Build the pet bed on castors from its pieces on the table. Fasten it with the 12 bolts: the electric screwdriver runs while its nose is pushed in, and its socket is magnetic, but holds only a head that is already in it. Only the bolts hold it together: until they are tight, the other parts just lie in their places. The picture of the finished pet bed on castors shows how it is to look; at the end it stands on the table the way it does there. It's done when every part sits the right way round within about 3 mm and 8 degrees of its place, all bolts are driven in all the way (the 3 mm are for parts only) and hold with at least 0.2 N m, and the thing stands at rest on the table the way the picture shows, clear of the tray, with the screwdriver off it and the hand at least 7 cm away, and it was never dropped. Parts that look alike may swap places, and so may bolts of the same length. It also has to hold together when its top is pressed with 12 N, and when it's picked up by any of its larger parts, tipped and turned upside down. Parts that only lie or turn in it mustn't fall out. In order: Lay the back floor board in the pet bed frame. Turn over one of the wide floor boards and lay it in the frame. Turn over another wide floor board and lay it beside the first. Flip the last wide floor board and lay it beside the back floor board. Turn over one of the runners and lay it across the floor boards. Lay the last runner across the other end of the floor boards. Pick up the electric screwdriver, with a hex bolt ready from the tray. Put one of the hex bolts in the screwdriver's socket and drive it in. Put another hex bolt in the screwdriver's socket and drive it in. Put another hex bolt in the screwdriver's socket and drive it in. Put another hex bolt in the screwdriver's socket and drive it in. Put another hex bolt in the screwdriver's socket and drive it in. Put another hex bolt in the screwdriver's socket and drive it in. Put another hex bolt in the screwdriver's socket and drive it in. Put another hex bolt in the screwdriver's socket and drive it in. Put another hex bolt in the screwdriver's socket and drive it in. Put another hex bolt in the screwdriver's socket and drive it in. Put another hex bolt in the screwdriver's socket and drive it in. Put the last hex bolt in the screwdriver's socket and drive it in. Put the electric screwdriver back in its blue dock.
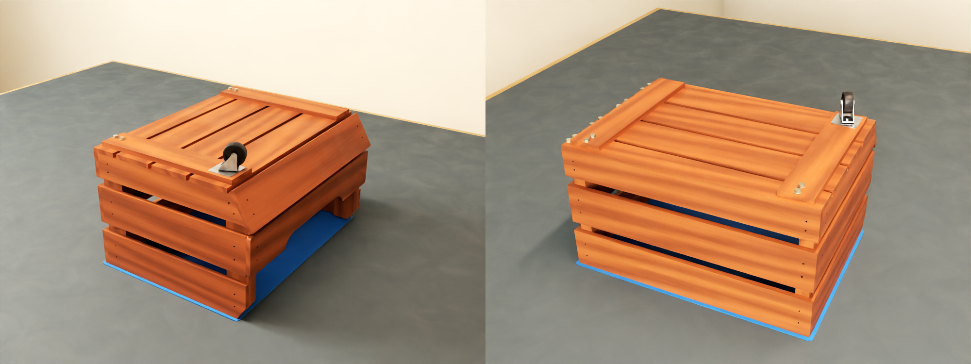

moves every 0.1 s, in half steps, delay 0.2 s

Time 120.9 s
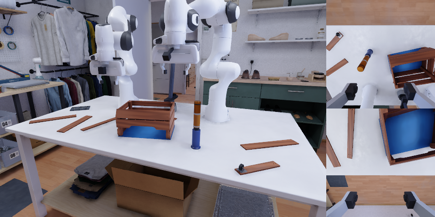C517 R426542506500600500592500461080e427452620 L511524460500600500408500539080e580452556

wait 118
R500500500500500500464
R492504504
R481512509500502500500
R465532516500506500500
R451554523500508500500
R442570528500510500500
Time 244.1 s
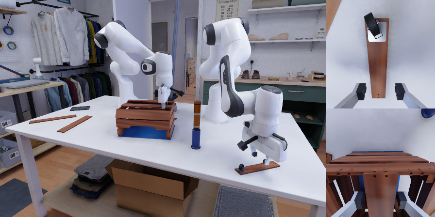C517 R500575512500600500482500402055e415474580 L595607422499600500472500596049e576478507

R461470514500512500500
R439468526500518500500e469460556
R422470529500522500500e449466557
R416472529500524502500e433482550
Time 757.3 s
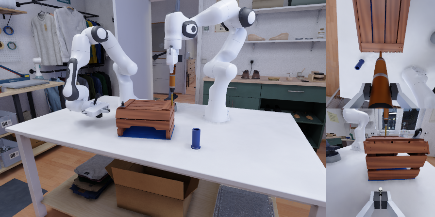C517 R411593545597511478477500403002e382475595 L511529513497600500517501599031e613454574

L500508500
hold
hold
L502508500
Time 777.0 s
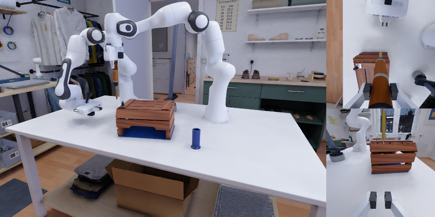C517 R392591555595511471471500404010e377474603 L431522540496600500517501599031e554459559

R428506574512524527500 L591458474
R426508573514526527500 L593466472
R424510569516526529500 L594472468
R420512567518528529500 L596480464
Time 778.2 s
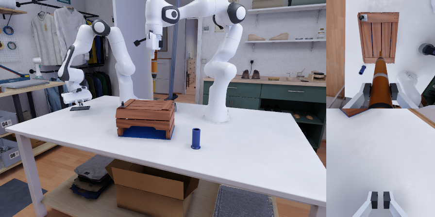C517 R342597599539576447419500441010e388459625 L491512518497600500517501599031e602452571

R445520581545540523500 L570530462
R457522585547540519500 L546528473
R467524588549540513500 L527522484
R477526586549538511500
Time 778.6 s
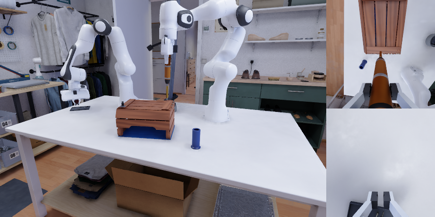C517 R329601616512593466405500468010e389459624 L507518510497600500517501599031e610454574

R489528577543534507500 L502500500500500500500
R499528550528522504500
R501524524516512503500
R502516508508504502500
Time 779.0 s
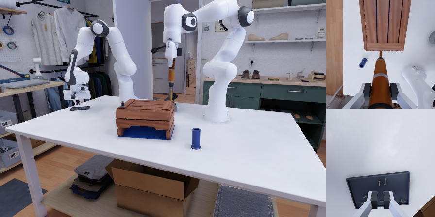C517 R325606633501600495400501494010e384463619 L509521509497600500517501599031e610454574

hold
hold
hold
hold
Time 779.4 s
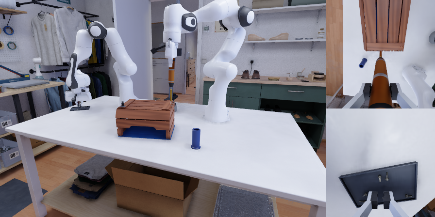C517 R325609635500600500400500497010e382464617 L509521509497600500517501599031e610454574

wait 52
R500502500500502500500 L500500500
R500506500500504500500 L502506500
R502512500500508500500 L504512500
R504516500500512500500 L504512498
R504518500500510500500 L502510500
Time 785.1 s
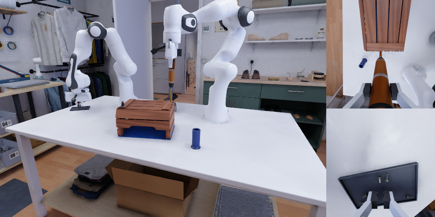C517 R325610635500600500400500500010e381465616 L509522509497600500517501599031e610454574

R502516500 L502508500
R502512500500502500500 L500508500
R500506500 L500506500
L500504500
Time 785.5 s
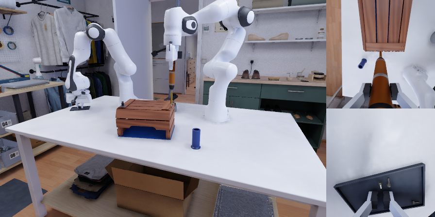C517 R326614635500600500400500506010e378467615 L510525509497600500517501599031e610454574

R500502500 L500502500
L500502500
R500504500 L500504500
hold
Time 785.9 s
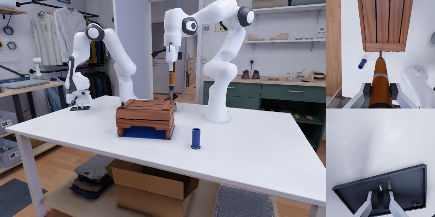C517 R326614634500600500400500506010e378468615 L510525509497600500517501599031e610454574

R500502498
R500500494 L502504500
R499500490
R500500492
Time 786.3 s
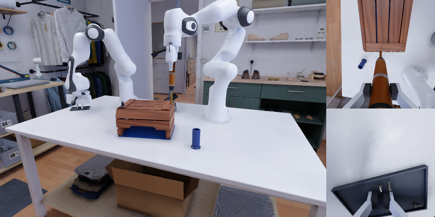C517 R326615634500600500400500506010e378468615 L510525508497600500517501599031e610454574

R500500494
R500500496
hold
hold
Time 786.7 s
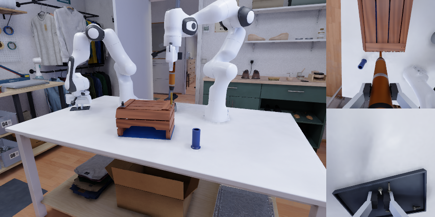C517 R326615633500600500400500506010e378468614 L510525508497600500517501599031e610454574

R500500500500500500497
hold
hold
R500500500500500500497
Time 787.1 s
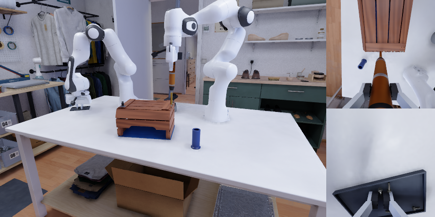C517 R326615632500600500400500506003e378468614 L510525508497600500517501599031e610454574

hold
hold
hold
hold
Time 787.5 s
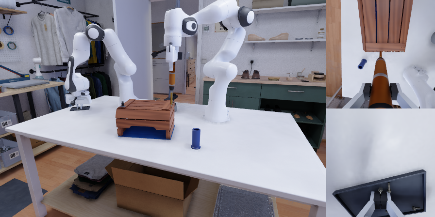C517 R326615632500600500400500506002e378468614 L510525508497600500517501599031e610454574

R500498500500500500505
hold
R500500500
hold
hold
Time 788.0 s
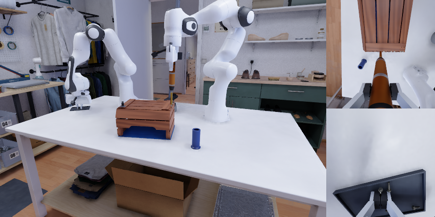C517 R326614632500600500400500506002e378468614 L510525508497600500517501599031e610454574

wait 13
R500498500
R500492500 L500498500
R500484496500498500500 L500494500
R499474482494494500500 L500494500
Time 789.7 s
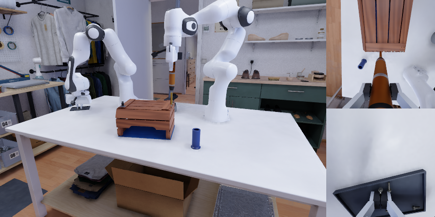C517 R326614632500600500400500506002e379468614 L510525508497600500517500599031e610454574

R500468460486486501500 L500494500
R502468432476478499500 L500498500
R509470409468470496500 L500502500
R516472399462464494500 L500504500
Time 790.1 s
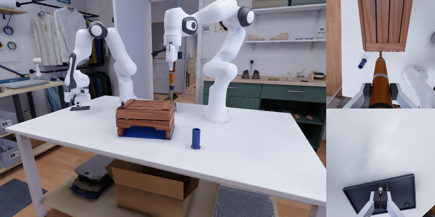C517 R326608624500600490400500496002e384463618 L510525508497600500517501599031e610454574

R526474398457460491500 L500502500
R538478400457460487500 L500504500
R548480405457460485500
R561482412457460483500
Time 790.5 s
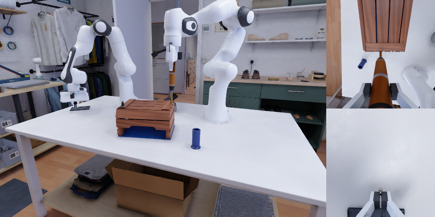C517 R331603603513593464405500468002e389460621 L510525508497600500517500599031e610454574

R569480418459460478500 L500504500
R576482425462460474500
R582484431466460474500
R586486437468464472500
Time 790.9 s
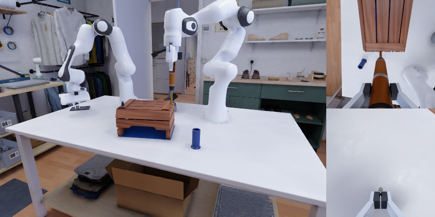C517 R346599585538576448419500441002e389460621 L510525508497600500517500599031e610454574

R588486437472464472500
R586488439474466470500
R586490437478466469500
R588492439480468469500e470528470
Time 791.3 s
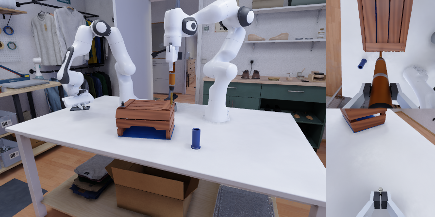C517 R364596572565555448438500421002e386463616 L510525508497600500517500599031e610454574

R589490441482468471500
R587492443484472471500
R589492445486472471500
R589494447490474473500
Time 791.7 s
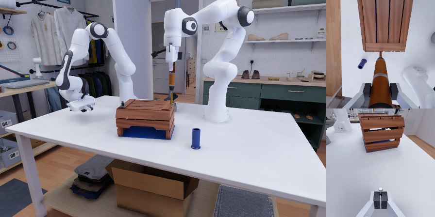C517 R382594559586533461458500409002e381468609 L510525508497600500517500599031e610454574

R589494451493478476500
R592494456495482480500
R584494465495488486500
R565498478498494492500
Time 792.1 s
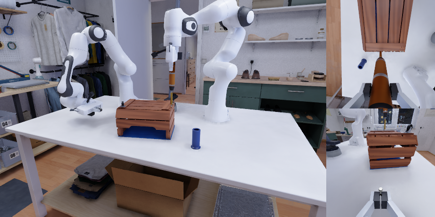C517 R401592549596516475474500403002e379474600 L510525508497600500517500599031e610454574

R539500488500498496500
R518502495
R506500498
hold
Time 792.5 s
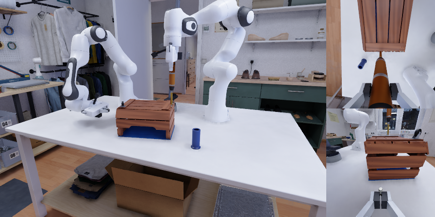C517 R411592545597511478478500402002e380475597 L510525508497600500517500599031e610454574

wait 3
L498502502
L496502502
L496502500
L498502496
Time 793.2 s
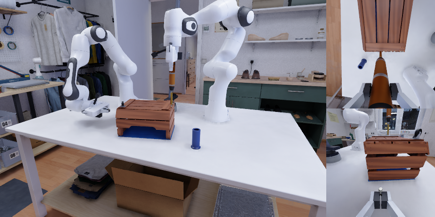C517 R411592545597512478478500403002e380475597 L509525509497600500517501599031e610453574

L502502496
L504502496
L506502498
L506502498
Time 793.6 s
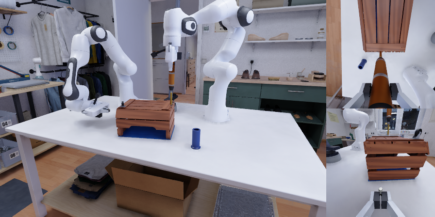C517 R411592545597512478478500403002e380475597 L509525508497600500517500599031e610453574

L506502502
L504502504
L502502506
L500502506
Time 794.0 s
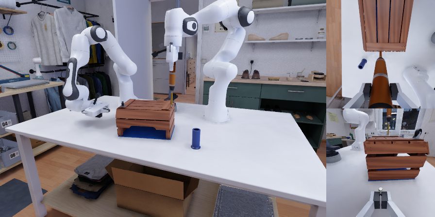C517 R411592545597512478478500403002e380475597 L510525508496600500517501599031e611454574

L496502506
L494502504
L492502502
L492502500
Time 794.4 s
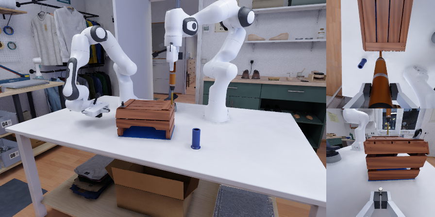C517 R411592545597512478478500403002e380475597 L510525509497600499517501599031e611454575

L494502496
L496502494
L500500492
L502500492
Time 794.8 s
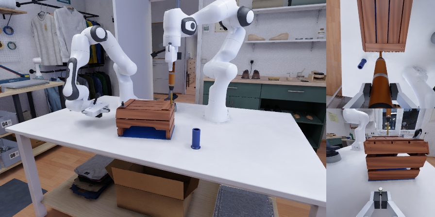C517 R411592545597512478478500403002e380475597 L509525509498600500517500599031e609453574

L506502494
L508502498
L508502502
L504502504
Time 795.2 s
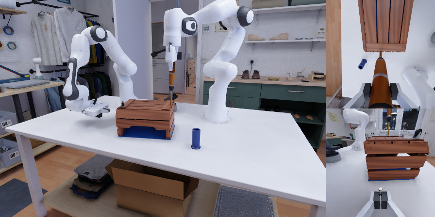C517 R411592545597512478478500403002e380475597 L510525508497600500517500599031e610453574

L502502508
L502502508
L498502508
L496502506
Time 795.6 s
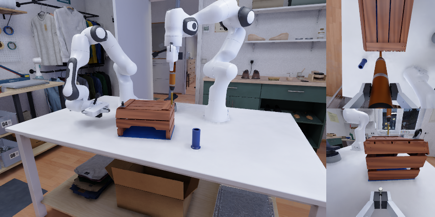C517 R411592545597512478478500403002e380475597 L510525509497600499517501599031e611454575

L496502500
L496504494
L498504494
hold
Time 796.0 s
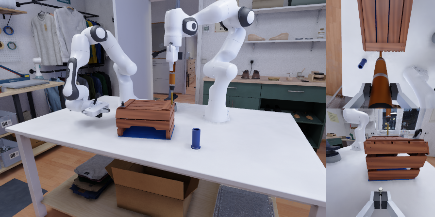C517 R411592545597512478478500403002e380475597 L510525509497600499517501599031e610454574

hold
hold
hold
hold
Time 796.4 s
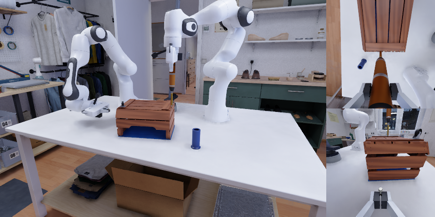C517 R411592545597512478478500403002e380475597 L510526509497600500517501599031e610454574

L498502500
L498506500
L500510500
L500510500
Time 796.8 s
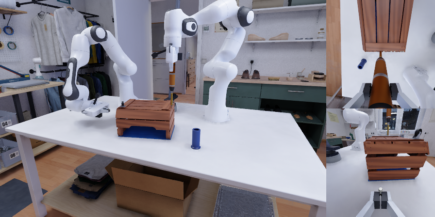C517 R411592545597512478478500403002e380475597 L510527509497600500517501599031e609453574

L500510500
L500510500
L500510500
hold
